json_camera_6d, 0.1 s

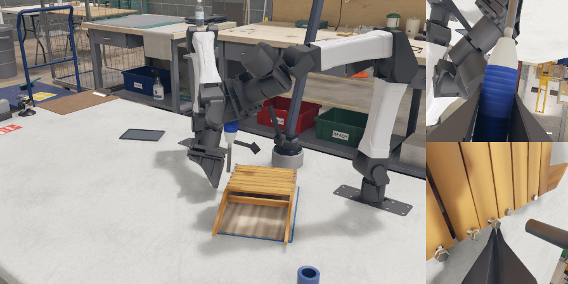R 9 114 1230, -22 94 -26, -11 -29 -95, 3. L 45 -59 1145, -67 20 72, -67 28 -69, 37. Camera 618, -2 -92 -38
{"right": {"position": [0.009, 0.114, 1.230], "rotation": [0.969, 0.177, -0.170, -0.115, -0.285, -0.952], "gripper": 0.003}, "left": {"position": [0.045, -0.059, 1.145], "rotation": [0.335, 0.941, 0.054, -0.667, 0.277, -0.691], "gripper": 0.037}}

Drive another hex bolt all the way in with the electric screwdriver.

{"right": {"position": [0.009, 0.114, 1.230], "rotation": [0.969, 0.177, -0.170, -0.115, -0.286, -0.951], "gripper": 0.002}, "left": {"position": [0.046, -0.060, 1.145], "rotation": [0.335, 0.941, 0.054, -0.667, 0.277, -0.691], "gripper": 0.027}}
